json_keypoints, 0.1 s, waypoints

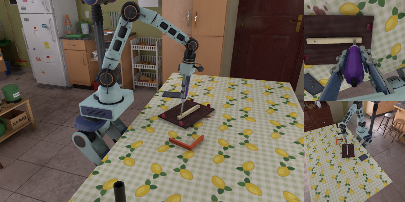R 429 146 173, -8 -5 -100, -16 -99 6, 28. Base. Camera 677 -1083 726, -31 85 -43, 94 33 -3
{"arm": {"points": [439.2, 151.7, 292.3, 432.8, 169.9, 171.4, 425.2, 122.2, 174.3]}, "base": [0.0, 0.0, 0.000]}

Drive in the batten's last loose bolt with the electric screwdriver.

{"arm": {"points": [438.6, 151.1, 288.0, 430.0, 156.1, 168.0, 426.4, 135.0, 169.2]}, "base": [-0.5, -0.2, 0.000]}
